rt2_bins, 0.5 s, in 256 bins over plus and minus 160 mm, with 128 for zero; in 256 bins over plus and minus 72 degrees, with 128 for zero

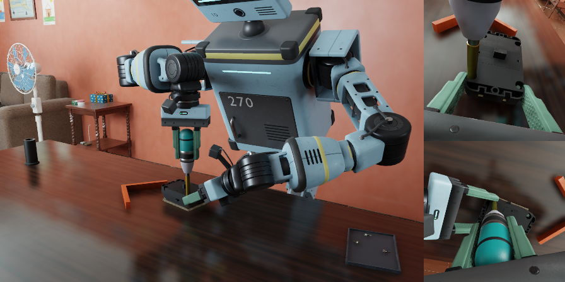R 519 35 149, -2 -1 -100, 44 -90 0, 35. L 488 49 32, -14 -86 -50, -99 16 0, 75. Base. Camera 1237 604 414, -80 -55 -25, -57 82 -1

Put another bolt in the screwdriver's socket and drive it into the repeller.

0 128 128 127 128 128 128 255 128 128 128 128 128 128 105 128 128 128
